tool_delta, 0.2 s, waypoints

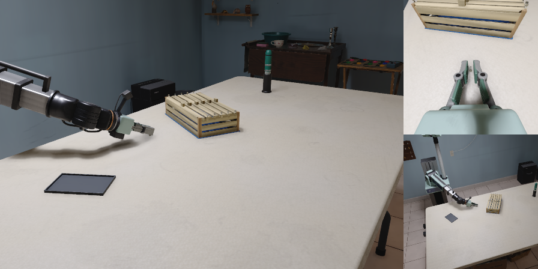R -184 425 1194, 68 42 59, 66 0 -76, 11. Base. Camera 449, 0 35 94, 100 1 0

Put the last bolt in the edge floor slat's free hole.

R495499501499500500500 B500500500
